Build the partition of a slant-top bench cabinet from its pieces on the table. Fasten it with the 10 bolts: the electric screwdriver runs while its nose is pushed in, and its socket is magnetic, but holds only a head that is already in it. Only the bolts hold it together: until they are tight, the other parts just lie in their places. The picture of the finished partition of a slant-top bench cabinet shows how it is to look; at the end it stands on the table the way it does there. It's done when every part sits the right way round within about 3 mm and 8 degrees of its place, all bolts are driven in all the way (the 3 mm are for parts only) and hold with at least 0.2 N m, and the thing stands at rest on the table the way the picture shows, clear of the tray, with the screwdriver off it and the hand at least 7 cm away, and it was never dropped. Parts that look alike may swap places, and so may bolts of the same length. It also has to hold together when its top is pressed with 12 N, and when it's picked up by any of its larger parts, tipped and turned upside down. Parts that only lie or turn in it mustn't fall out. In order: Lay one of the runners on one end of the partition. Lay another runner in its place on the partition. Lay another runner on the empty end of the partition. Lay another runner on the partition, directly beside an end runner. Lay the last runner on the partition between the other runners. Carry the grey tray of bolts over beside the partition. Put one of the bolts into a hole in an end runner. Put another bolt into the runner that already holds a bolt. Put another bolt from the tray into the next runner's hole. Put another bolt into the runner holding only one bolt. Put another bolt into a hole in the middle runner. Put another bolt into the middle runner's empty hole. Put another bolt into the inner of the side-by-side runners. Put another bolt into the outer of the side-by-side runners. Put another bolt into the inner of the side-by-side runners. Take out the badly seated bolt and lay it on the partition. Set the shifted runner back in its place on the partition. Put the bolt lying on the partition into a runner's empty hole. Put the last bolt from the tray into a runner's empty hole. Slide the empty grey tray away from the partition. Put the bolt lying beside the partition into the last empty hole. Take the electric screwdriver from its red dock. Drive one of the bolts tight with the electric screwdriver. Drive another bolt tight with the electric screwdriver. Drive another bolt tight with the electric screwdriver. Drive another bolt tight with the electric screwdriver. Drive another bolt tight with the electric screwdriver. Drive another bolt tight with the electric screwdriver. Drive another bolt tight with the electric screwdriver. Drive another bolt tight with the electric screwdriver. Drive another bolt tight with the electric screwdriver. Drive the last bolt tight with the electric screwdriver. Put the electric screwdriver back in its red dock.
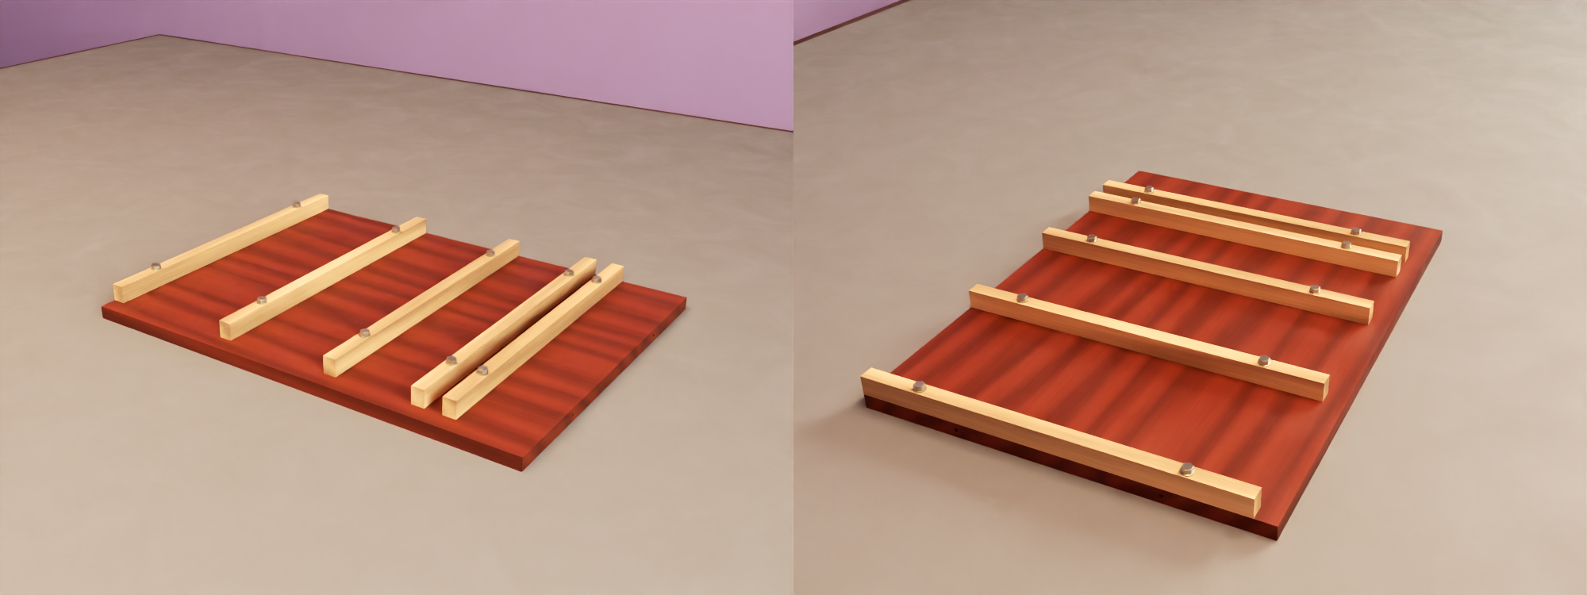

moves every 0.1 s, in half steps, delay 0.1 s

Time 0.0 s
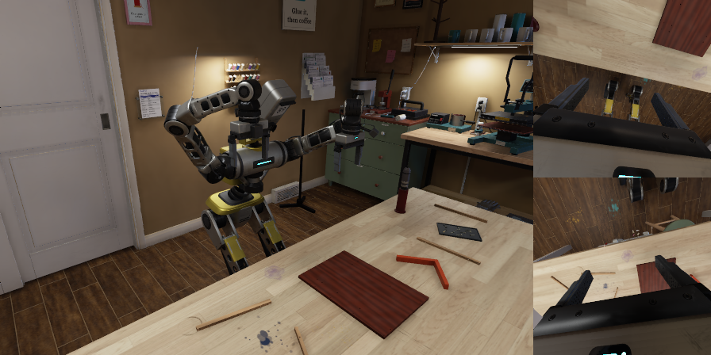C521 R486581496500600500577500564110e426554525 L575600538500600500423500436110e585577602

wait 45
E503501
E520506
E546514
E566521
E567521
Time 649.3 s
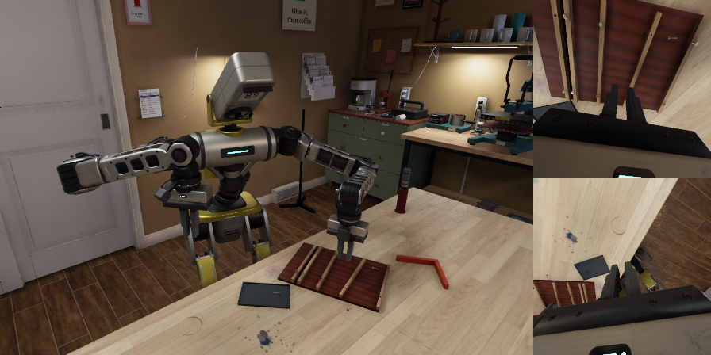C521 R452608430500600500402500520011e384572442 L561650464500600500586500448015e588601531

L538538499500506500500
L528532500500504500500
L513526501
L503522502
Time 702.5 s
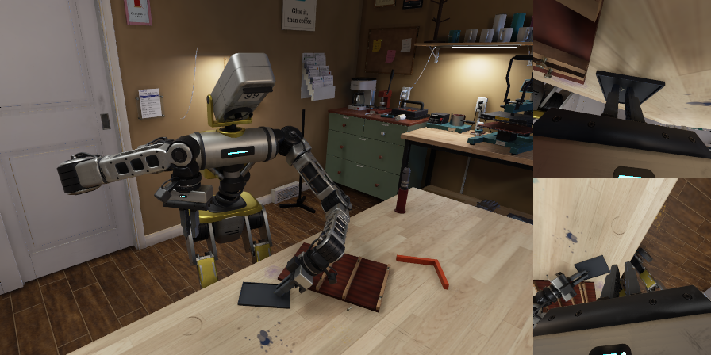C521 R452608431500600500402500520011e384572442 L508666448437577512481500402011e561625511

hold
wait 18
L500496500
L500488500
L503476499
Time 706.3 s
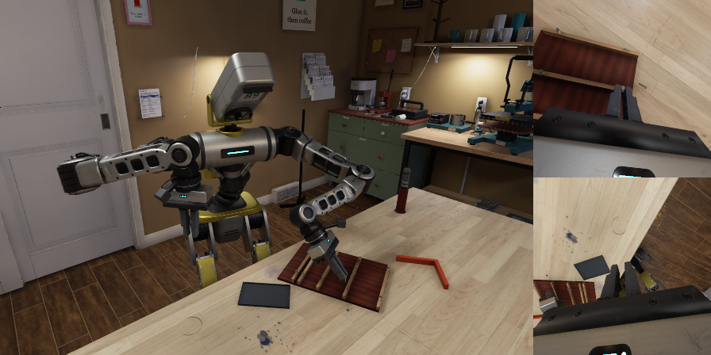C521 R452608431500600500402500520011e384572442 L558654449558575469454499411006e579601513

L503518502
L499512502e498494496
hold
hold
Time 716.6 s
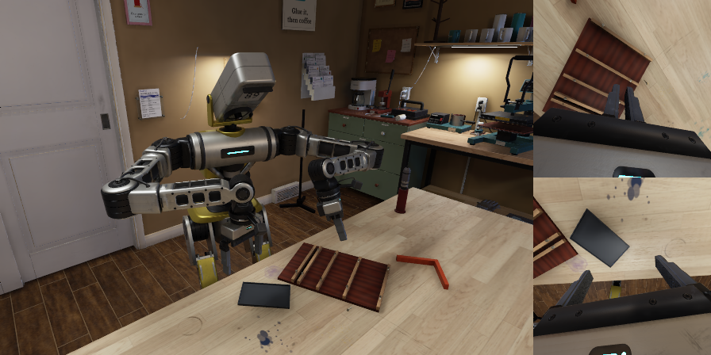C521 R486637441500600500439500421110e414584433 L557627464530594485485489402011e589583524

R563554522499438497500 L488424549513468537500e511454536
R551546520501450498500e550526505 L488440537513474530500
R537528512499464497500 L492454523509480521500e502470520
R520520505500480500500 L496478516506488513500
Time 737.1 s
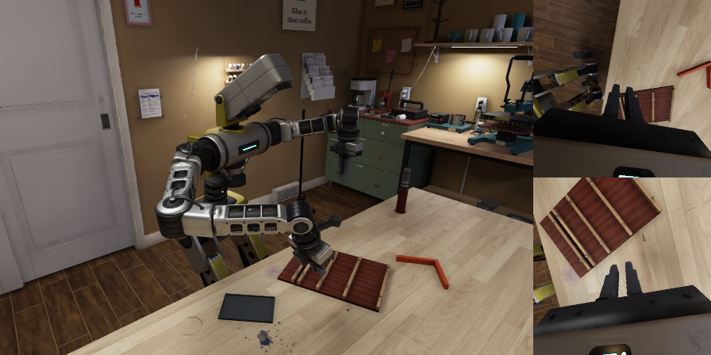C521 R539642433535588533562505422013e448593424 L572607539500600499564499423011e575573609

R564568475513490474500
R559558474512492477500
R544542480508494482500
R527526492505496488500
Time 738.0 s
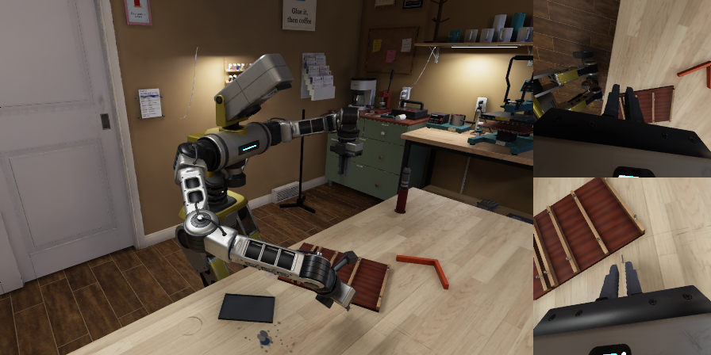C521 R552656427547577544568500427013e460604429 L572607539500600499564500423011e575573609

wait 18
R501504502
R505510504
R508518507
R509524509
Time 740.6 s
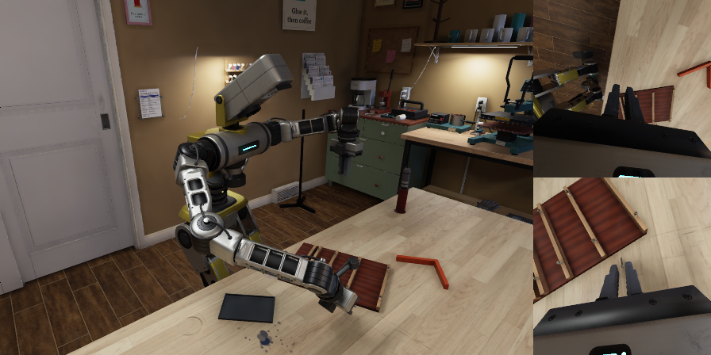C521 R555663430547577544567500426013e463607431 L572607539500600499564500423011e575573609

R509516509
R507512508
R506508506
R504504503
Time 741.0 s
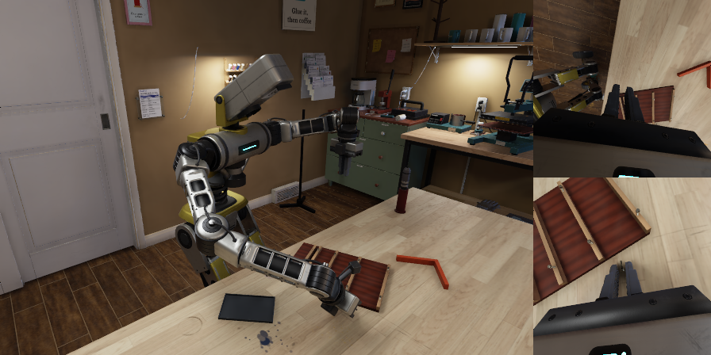C521 R557667432547577544567500426013e466609433 L572607539500600499564500423011e575573608

hold
R501504502500500500487
hold
hold
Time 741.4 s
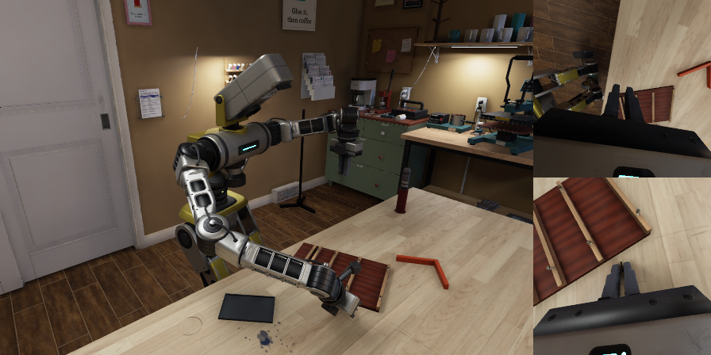C521 R558667432547577543567500426006e466609433 L572607539500600499564500423011e575573608

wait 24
R501500502
R501492502
R499480503499500498500
R499468503498498497500
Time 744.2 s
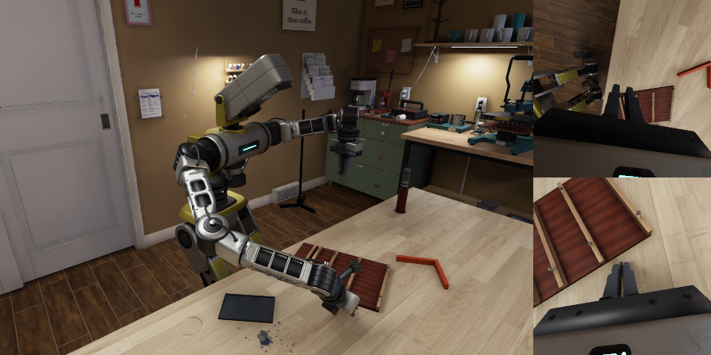C521 R558665433548577543567500426006e465608433 L572607539500600499564500423011e575573609

R498464513492488493500
R492466527482474485500
R487474542472458474500
R483484555464444465500e464494488
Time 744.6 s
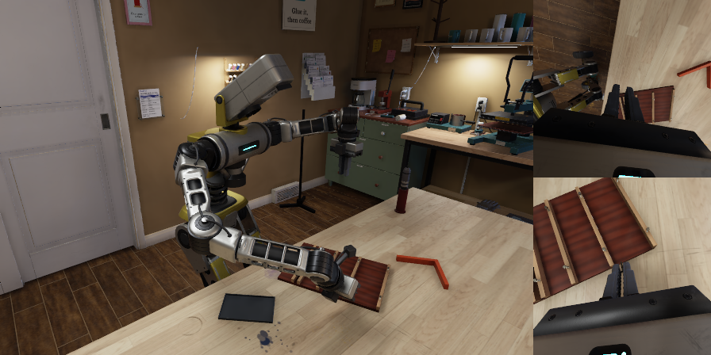C521 R557658437548577542576487437006e461606431 L572607539500600499564500423011e575573609

R483488564458436462500
R482490570454432459500
R479492574454430459500
R477494573452432460500
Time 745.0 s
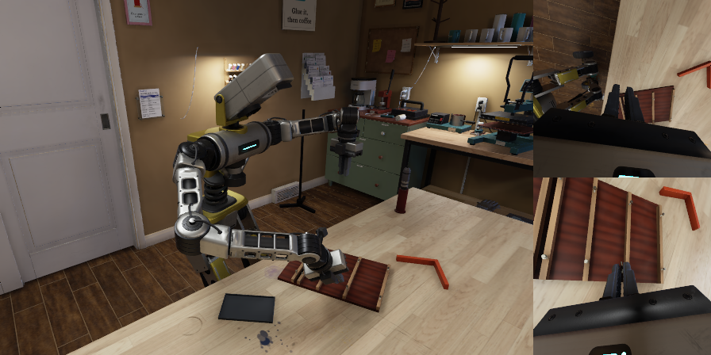C521 R552656453551576541584445497006e452606428 L572607539500600499564500423011e575573609

R478494572451432458500
R482494574451432458500
R484492573451432461500
R486490572451432461500
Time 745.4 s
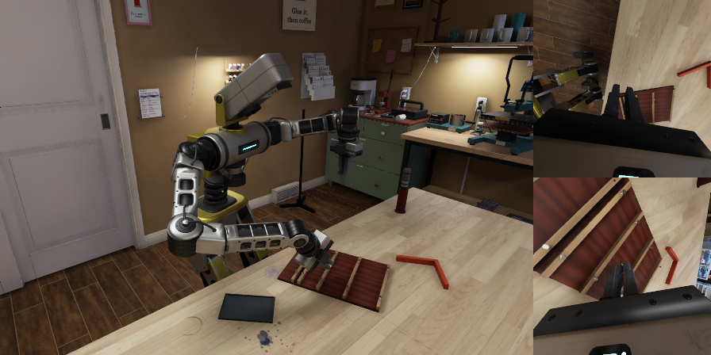C521 R548655467553575540556434550006e449606428 L572607539500600500564500423011e575573609

R484492573451432461500
R481496573449434462500
R481496573448434460500
R484496573448434460500
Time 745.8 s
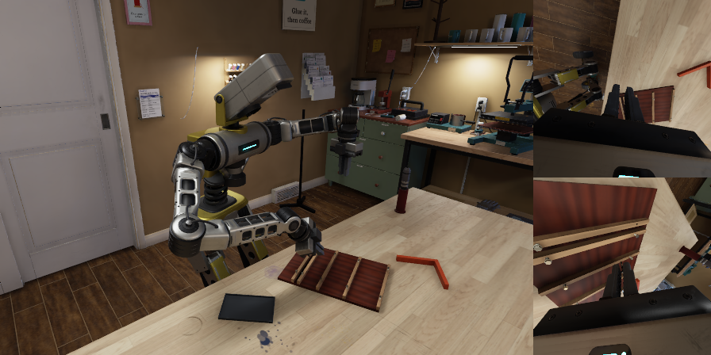C521 R544653485556574538494458590006e451606428 L572607539500600499564500423011e575573609

R485498568451438466500
R487502558457446472500
R490510543467460477500
R492520527480474484500
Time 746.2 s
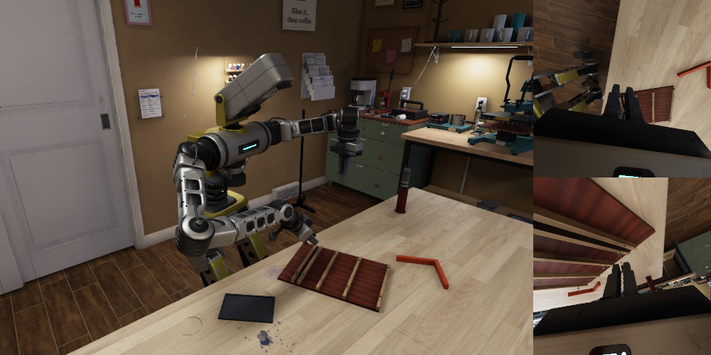C521 R541653497557573537454491588006e455607429 L572607539500600499564500423011e575573609

R494522515491486491500
R497518504
R499512498
Re503496498
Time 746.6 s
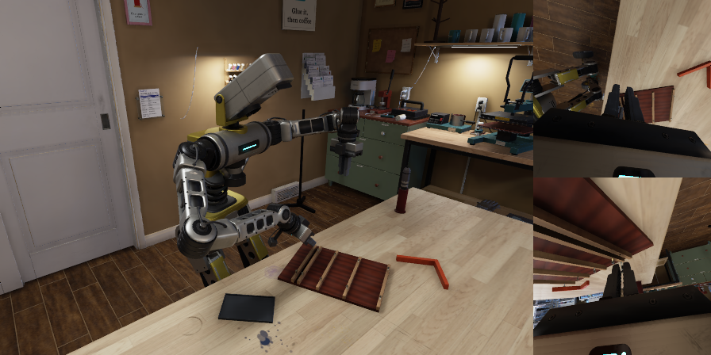C521 R540657500558572538446500584006e456609430 L572607539500600499564500423011e575573609

hold
R500500500498500501500
hold
hold
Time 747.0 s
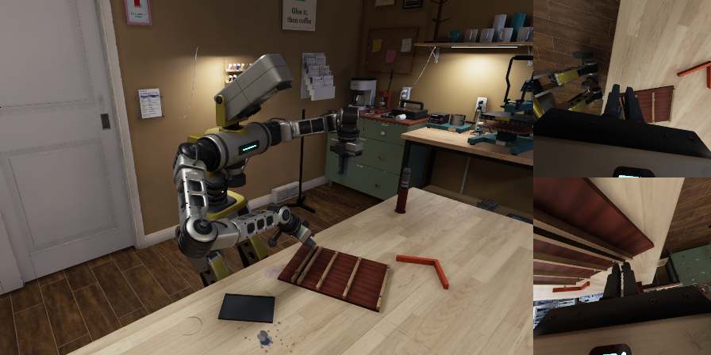C521 R540658499558573537446500584006e456608430 L572607539500600499564500423011e575573609

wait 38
R498500501
R498502501
R498506501
R497510499
R497512499
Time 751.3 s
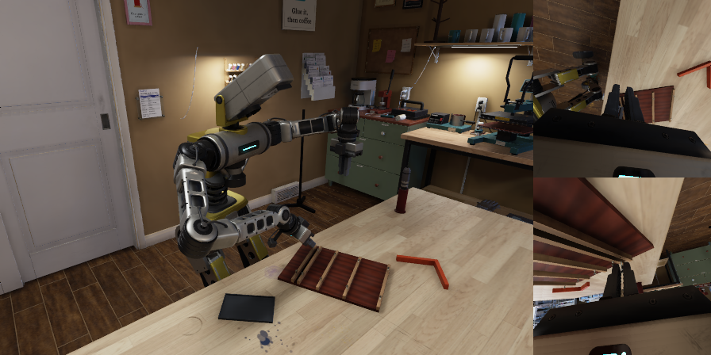C521 R540658500557573537446500584006e456609430 L572607539500600499564500423011e575573609

R499510498
R500508500
R501508502
hold
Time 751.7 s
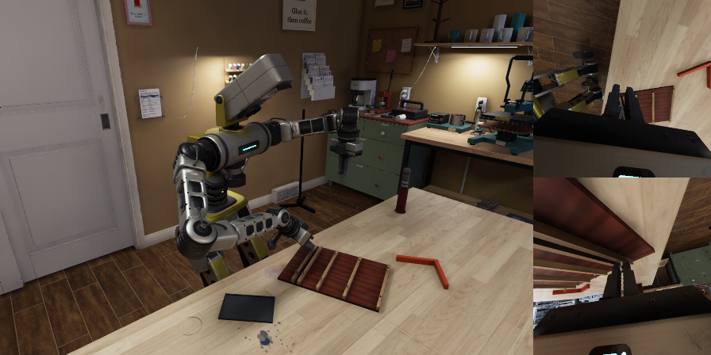C521 R540660499558573537446500584006e456610430 L572607539500600499564500423011e575573609

R500508500
hold
hold
hold
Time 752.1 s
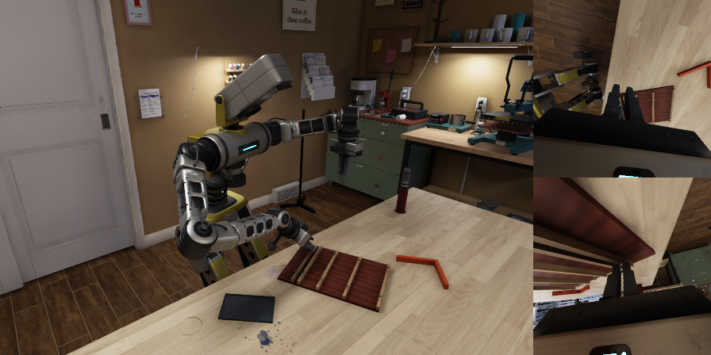C521 R540661500558573537446500584006e456610431 L572607539500600499564500423011e575573609

hold
hold
R500500500500500500514
R500500500500500500505
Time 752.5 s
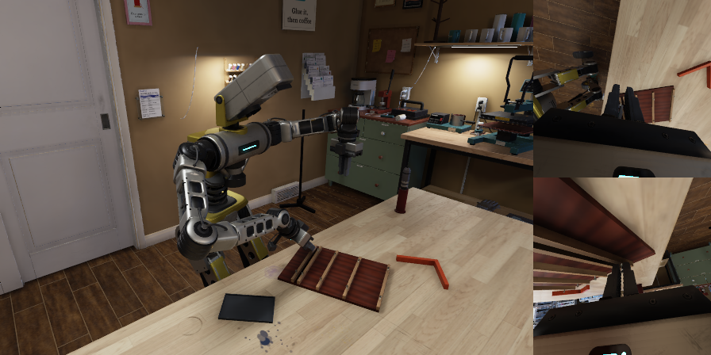C521 R540661500557573537446500584006e456610431 L572607539500600499564500423011e575573609

hold
hold
hold
hold
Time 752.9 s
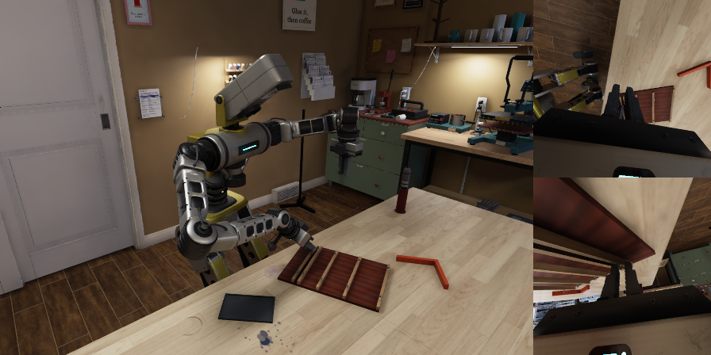C521 R540661500557573537446500584011e456610431 L572607539500600499564500423011e575573609

hold
hold
hold
hold
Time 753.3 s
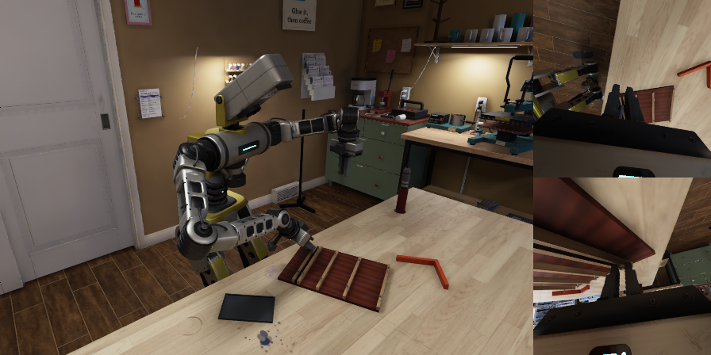C521 R540661500557573537446500584011e456610431 L572607539500600499564500423011e575573609

hold
hold
hold
hold
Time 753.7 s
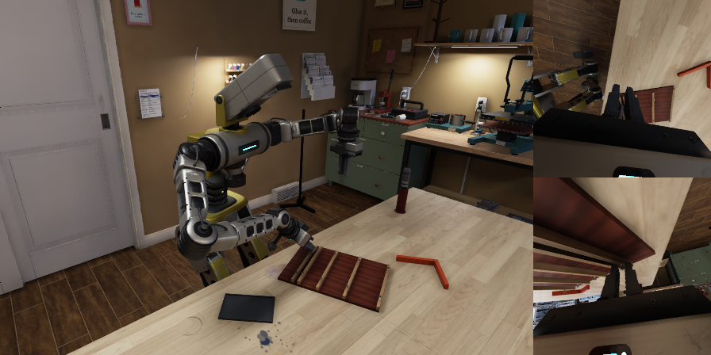C521 R540661500557573537446500584011e456610431 L572607539500600499564500423011e575573609

hold
hold
hold
hold
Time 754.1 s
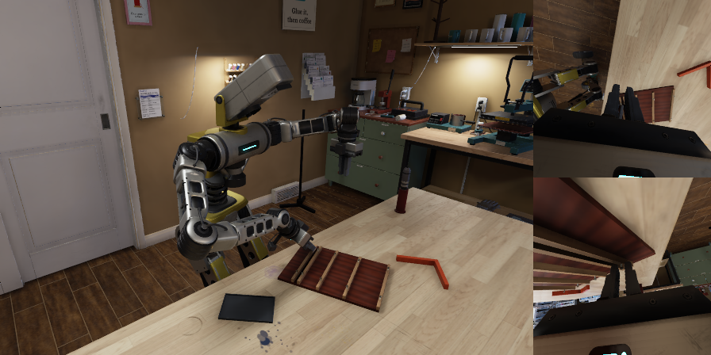C521 R540661500557573537446500584011e456610431 L572607539500600499564500423011e575573609

hold
hold
hold
hold
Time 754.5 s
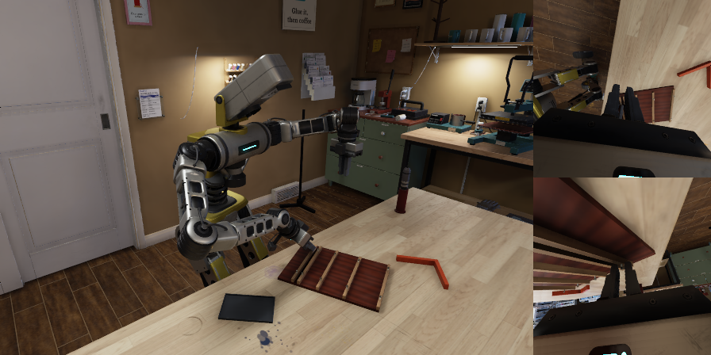C521 R540661500557573537446500584011e456610431 L572607539500600499564500423011e575573609

hold
hold
hold
hold
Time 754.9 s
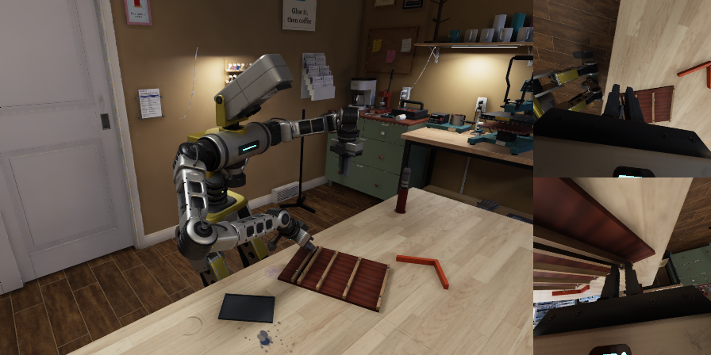C521 R540661500557573537446500584011e456610431 L572607539500600499564500423011e575573609

hold
hold
hold
hold
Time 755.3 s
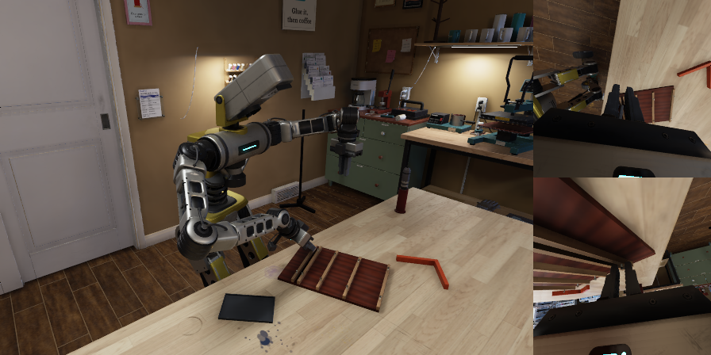C521 R540661500557573537446500584011e456610431 L572607539500600499564500423011e575573609

hold
hold
hold
hold
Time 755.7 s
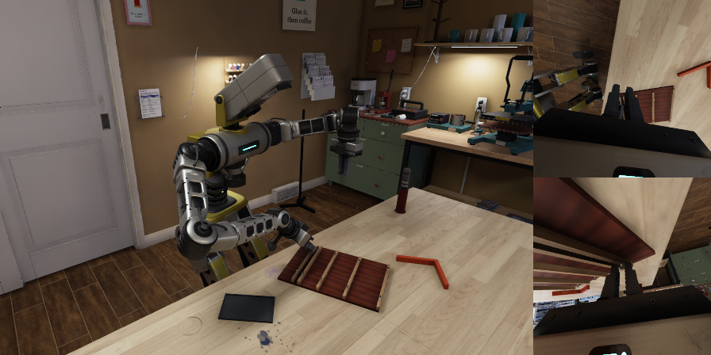C521 R540661500557573537446500584011e456610431 L572607539500600499564500423011e575573609

hold
hold
hold
hold
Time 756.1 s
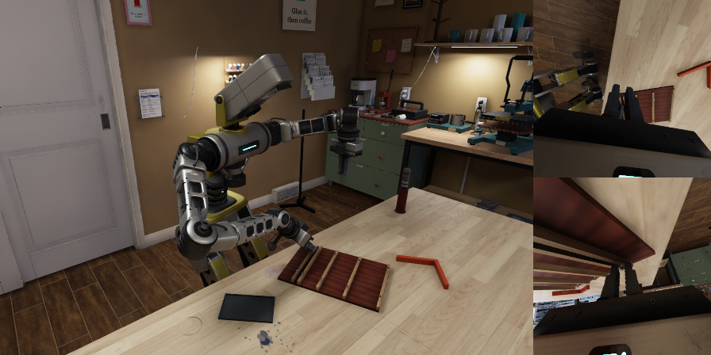C521 R540661500557573537446500584011e456610431 L572607539500600499564500423011e575573609

hold
hold
hold
hold
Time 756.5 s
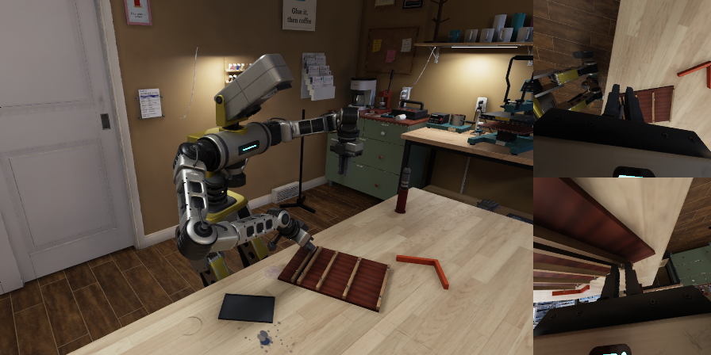C521 R540661500557573537446500584011e456610431 L572607539500600499564500423011e575573609

hold
hold
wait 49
R500498500 L500498500
R500486500e498486501 L500486500e500486500
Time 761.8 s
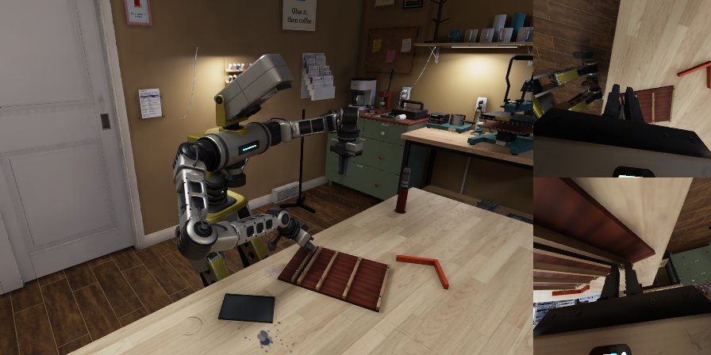C521 R540661500557573537446500584011e456610431 L572607539500600499564500423011e575573609

R500468500e498468501 L500468500e500468500
R500456500e500454500 L500456500e500454500
R500450500e500448500 L500450500e500448500
R500448500e500448500 L500450500e500448500
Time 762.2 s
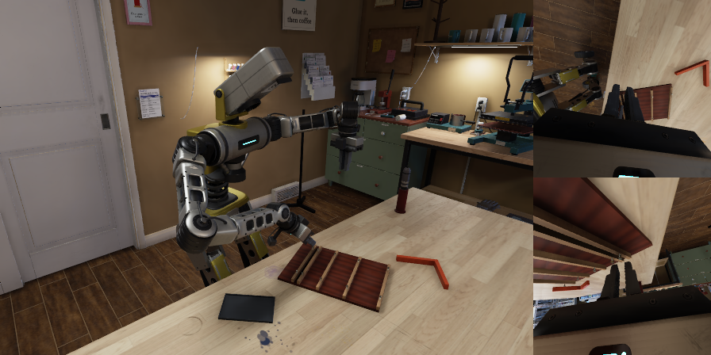C521 R540655500558573537446500584011e456604431 L572601539500600499564500423011e575567608

R499456498e498454501 L500456500e500456500
R500472500 L500470500
R500488500 L500488500
hold
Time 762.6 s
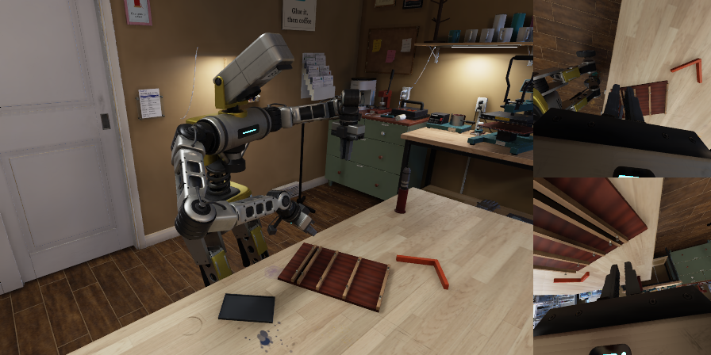C521 R540646500558573537446500584011e456595431 L572592539500600499564499423011e575558608

hold
hold
hold
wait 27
R499500498503504501500
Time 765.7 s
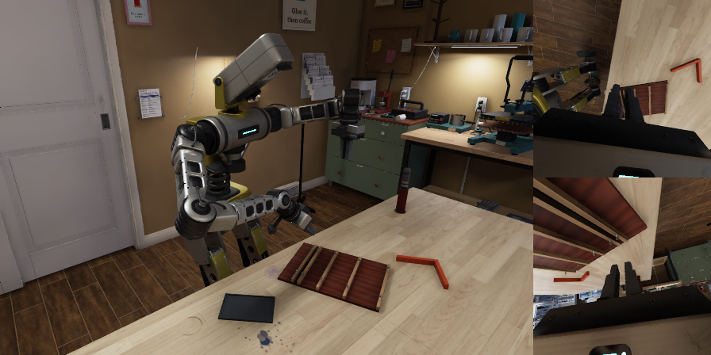C521 R540645500557573537446500584011e456595430 L572592539500600499564500423011e575558608

R497496495508512507500
R493492488515524515500
R487486480524538526500
R483480473533552534500
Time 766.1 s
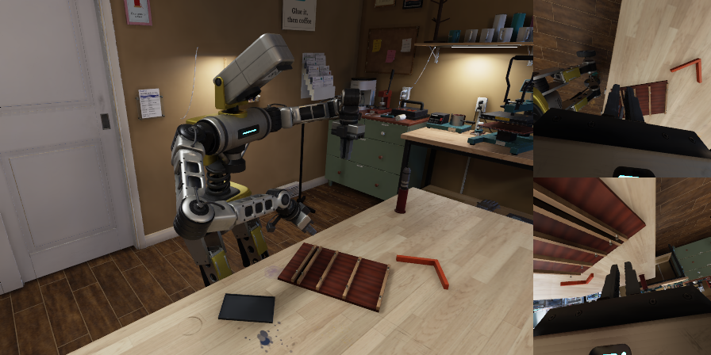C521 R538644498556574536458489590011e453595430 L572592539500600499564500423011e575558608

R482476471538564538500
R480476472539570540500
R481478470539574540500
R481478467537576541500
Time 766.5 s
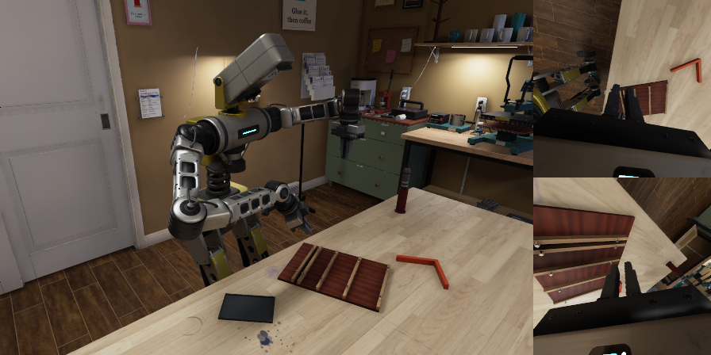C521 R535640492551580532503461592011e451595429 L572592539500600499564500423011e575558608

R481478467536576539500
R480478465534578536500
R478478464531580535500
R479476466529580536500
